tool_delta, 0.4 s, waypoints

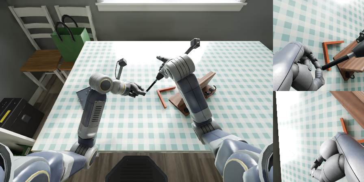R 125 365 465, -44 25 86, 65 75 12, 0, tips 15 22 124, 21 28 115, 7 42 76, -10 38 74, -22 37 73. L 49 457 328, 88 43 -21, 9 -58 -81, 0, tips 18 -38 106, 19 -51 108, 7 -44 66, -10 -41 59, -21 -40 54. Base. Head 0 53. Camera 597, 0 80 60, 100 0 0

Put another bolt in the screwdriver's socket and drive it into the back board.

R497502501498499500500t508525493i503484486m500500496r500502492l501503487 L500500500t500496498i501503498m500500500r500500500l501501501 B500500500
